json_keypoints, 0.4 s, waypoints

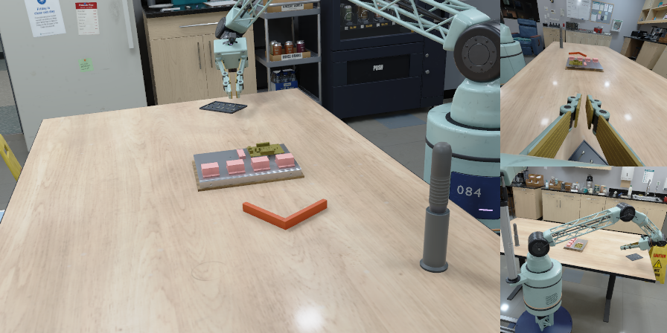R -106 -791 93, 79 42 -45, 46 -89 -1, 13. Base. Camera 1488 57 550, -83 -42 -38, -43 90 -6
{"arm": {"points": [-200.3, -841.5, 147.4, -113.4, -776.8, 93.3, -98.1, -806.0, 92.9]}, "base": [0.0, 0.0, 0.000]}

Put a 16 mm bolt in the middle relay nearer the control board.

{"arm": {"points": [-332.1, -877.6, 103.3, -220.0, -865.1, 59.6, -220.8, -895.8, 59.5]}, "base": [-0.2, -0.1, 0.000]}
